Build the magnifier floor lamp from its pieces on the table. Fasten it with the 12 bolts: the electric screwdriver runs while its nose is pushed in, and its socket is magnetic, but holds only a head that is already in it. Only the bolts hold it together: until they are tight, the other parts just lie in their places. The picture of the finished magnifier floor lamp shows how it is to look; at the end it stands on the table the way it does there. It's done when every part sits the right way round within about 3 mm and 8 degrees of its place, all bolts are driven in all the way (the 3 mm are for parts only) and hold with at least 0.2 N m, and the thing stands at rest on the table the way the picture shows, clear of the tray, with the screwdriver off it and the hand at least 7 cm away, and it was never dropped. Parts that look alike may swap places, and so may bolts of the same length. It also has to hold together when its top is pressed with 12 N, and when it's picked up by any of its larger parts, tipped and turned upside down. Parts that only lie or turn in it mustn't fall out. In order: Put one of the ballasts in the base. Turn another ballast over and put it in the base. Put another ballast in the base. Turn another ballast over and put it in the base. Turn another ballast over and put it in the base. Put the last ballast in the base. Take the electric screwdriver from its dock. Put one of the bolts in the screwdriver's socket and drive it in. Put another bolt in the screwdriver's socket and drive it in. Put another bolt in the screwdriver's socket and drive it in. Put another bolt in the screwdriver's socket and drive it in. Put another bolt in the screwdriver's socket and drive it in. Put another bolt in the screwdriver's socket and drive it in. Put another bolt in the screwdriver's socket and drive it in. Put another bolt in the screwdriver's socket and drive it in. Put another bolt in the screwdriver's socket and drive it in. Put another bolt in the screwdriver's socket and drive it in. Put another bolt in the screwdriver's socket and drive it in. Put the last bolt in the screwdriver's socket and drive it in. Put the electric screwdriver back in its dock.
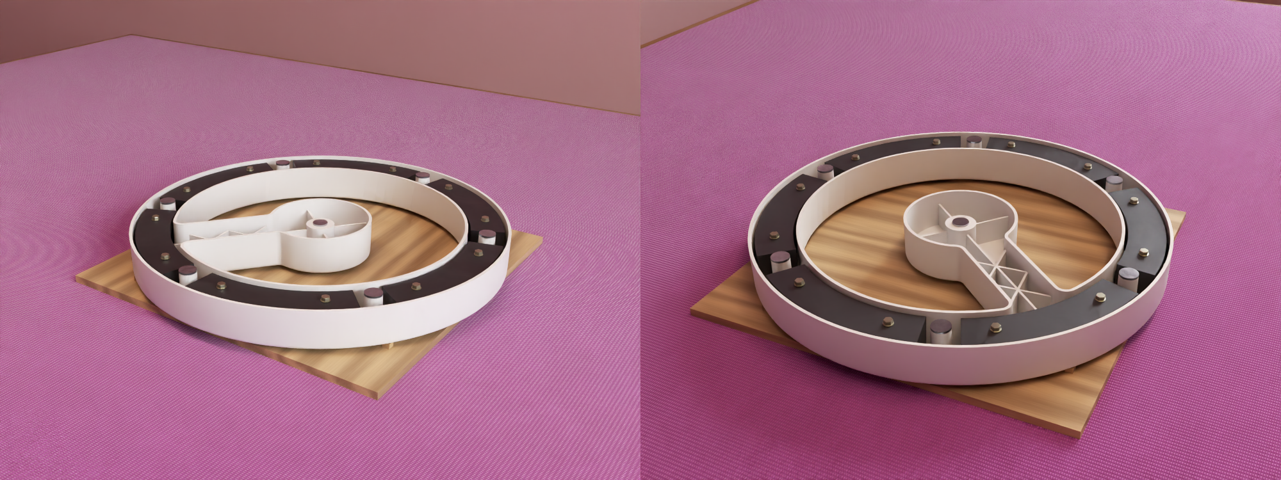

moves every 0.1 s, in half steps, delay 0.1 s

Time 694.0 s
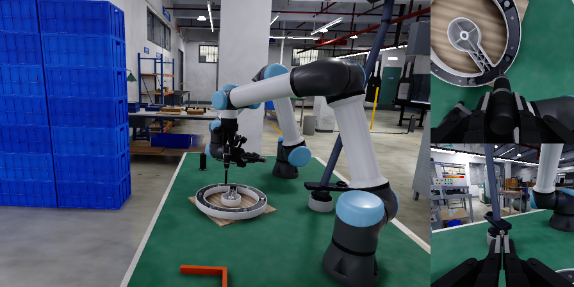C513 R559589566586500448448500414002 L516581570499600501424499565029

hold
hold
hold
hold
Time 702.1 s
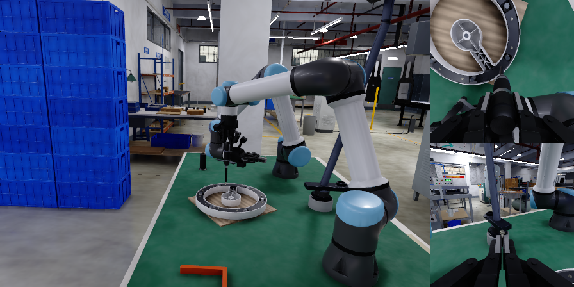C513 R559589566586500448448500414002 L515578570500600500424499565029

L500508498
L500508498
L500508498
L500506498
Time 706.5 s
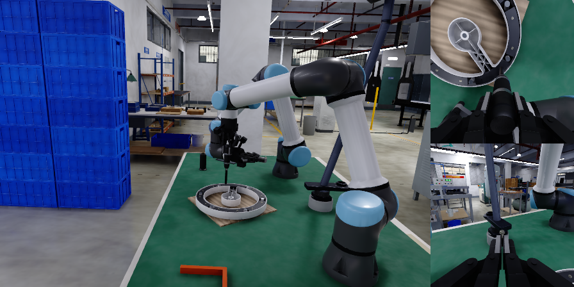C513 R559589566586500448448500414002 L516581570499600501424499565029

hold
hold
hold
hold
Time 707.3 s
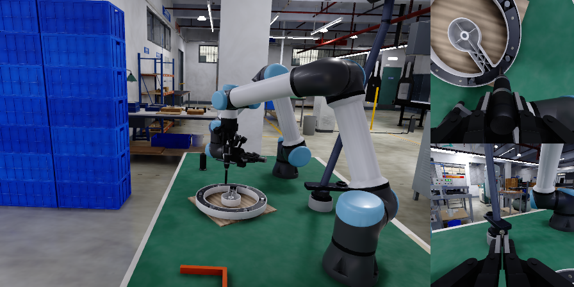C513 R559589566586500448448500414002 L516581570499600501424499565029

hold
hold
L502510500
L500502498
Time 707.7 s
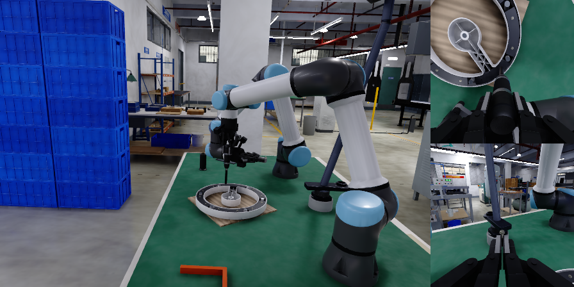C513 R559589566586500448448500414002 L516581570499600500424499565029

L500490498
L500482500
L500476500
L500472500
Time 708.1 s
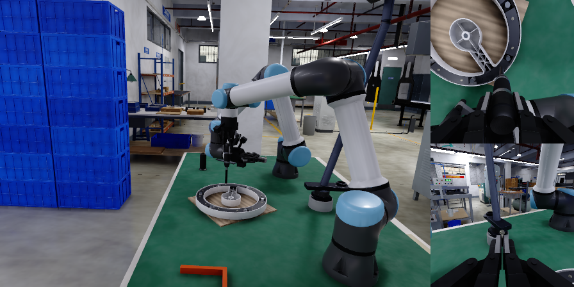C513 R559589566586500448448500414002 L516579569500600501424499565029

L500478500
L500488500
hold
hold
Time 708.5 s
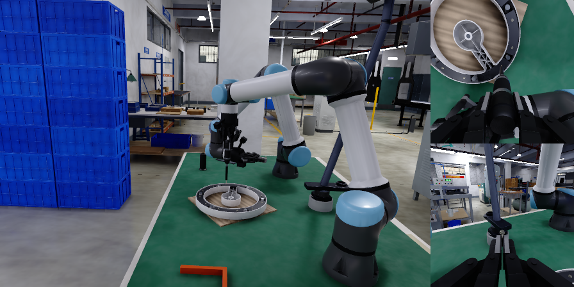C513 R559589566586500448448500414002 L516575569500600500424500565029

L500498500
hold
hold
hold
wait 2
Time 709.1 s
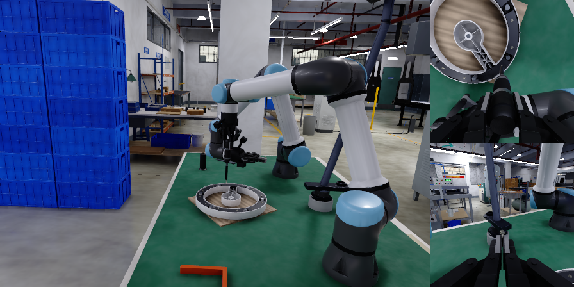C513 R559589566586500448448500414002 L516575569500600500424500565029

hold
hold
hold
hold
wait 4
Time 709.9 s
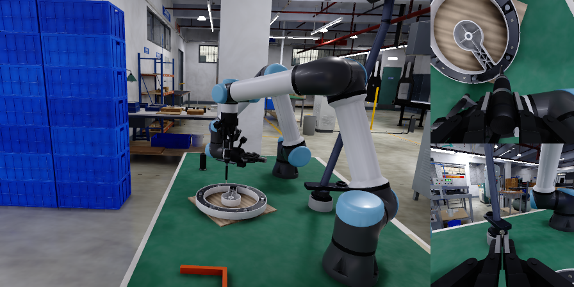C513 R559589566586500448448500414002 L516575569500600500424500565029

hold
hold
hold
hold
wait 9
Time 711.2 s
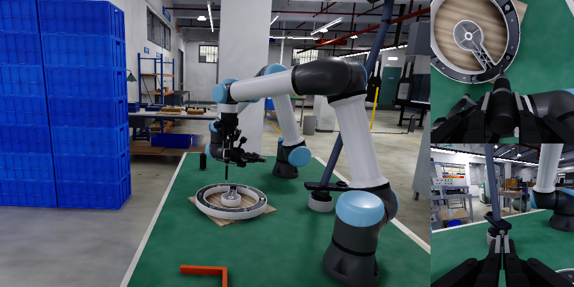C513 R559589566586500448448500414002 L516575569500600500424500565029

hold
hold
hold
hold
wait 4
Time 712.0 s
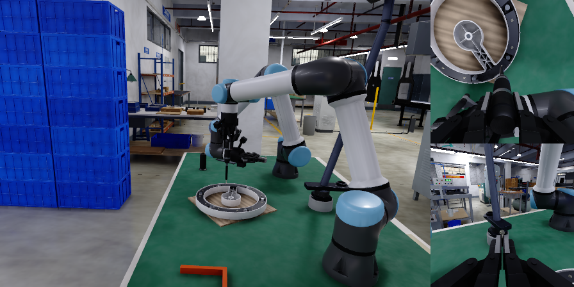C513 R559589566586500448448500414002 L516575569500600500424500565029

hold
hold
hold
hold
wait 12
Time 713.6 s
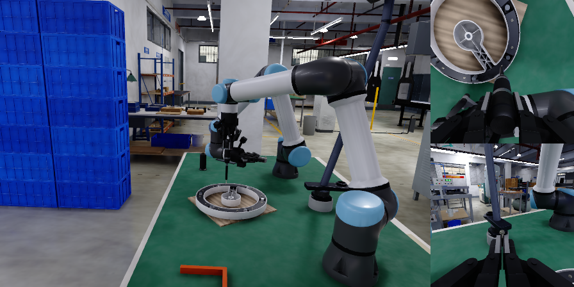C513 R559589566586500448448500414002 L516575569500600500424500565029

hold
hold
hold
hold
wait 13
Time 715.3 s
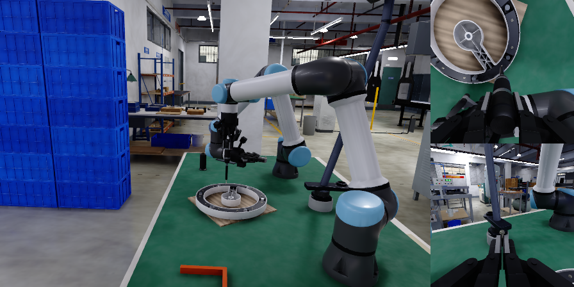C513 R559589566586500448448500414002 L516575569500600500424500565029

hold
hold
hold
hold
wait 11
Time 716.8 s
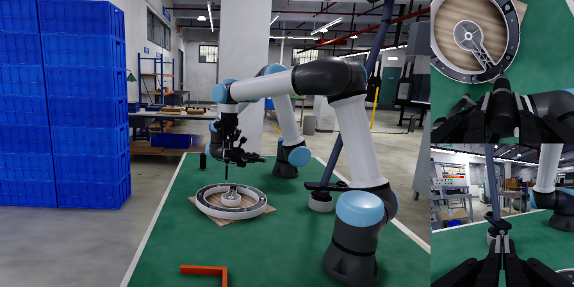C513 R559589566586500448448500414002 L516575569500600500424500565029

hold
hold
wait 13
L500500502
L498502502
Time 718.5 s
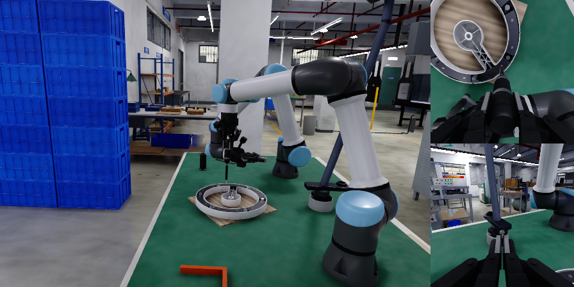C513 R559589566586500448448500414002 L516575569500600500424500565029

L498504502
L498504500
L500506500
L500506500
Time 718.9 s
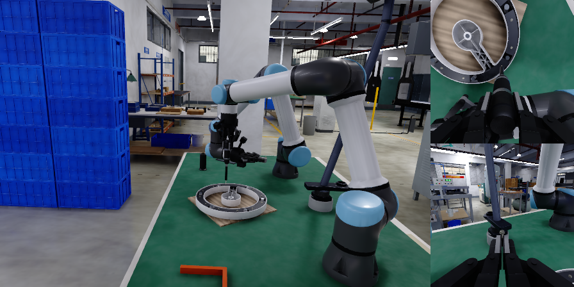C513 R559589566586500448448500414002 L515576570500600500424500565029

L500506500
L500504500
L500502500
hold
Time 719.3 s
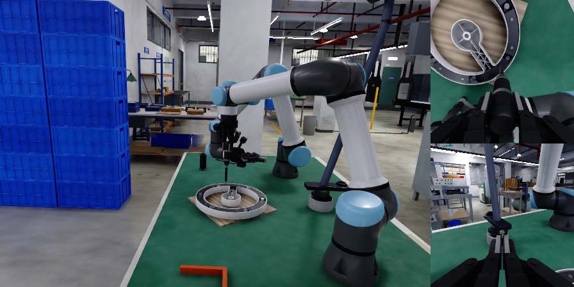C513 R559589566586500448448500414002 L515578570500600500424500565029

hold
hold
hold
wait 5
L500500500
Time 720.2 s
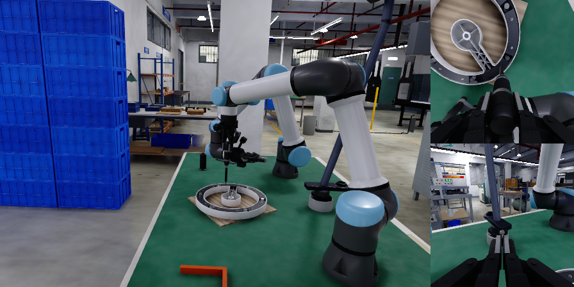C513 R559589566586500448448500414002 L515578570500600500424500565029

L500502500
L500504500
L500506500
L500508500
L500508500
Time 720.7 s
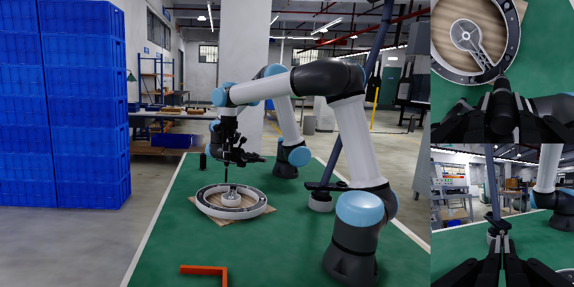C513 R559589566586500448448500414002 L515579570500600500424500565029

L502504500
L504500500
L506498503
L506500503
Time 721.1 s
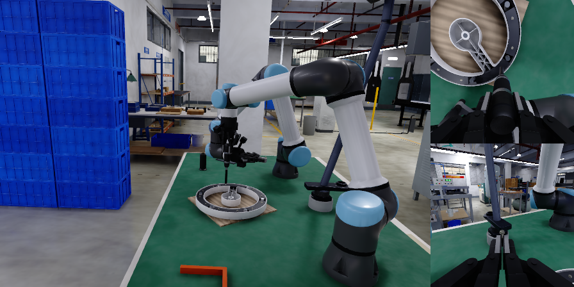C513 R559589566586500448448500414002 L516580570499600500424499565029

L506500501
hold
hold
hold
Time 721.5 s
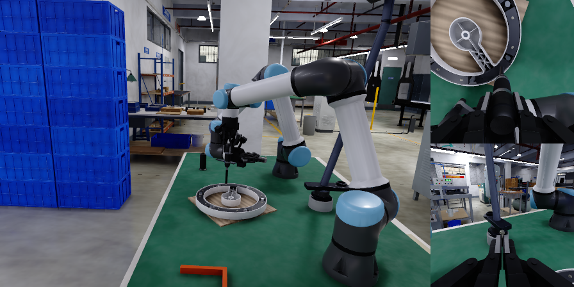C513 R559589566586500448448500414002 L516580570498600500424499565029

hold
hold
hold
hold
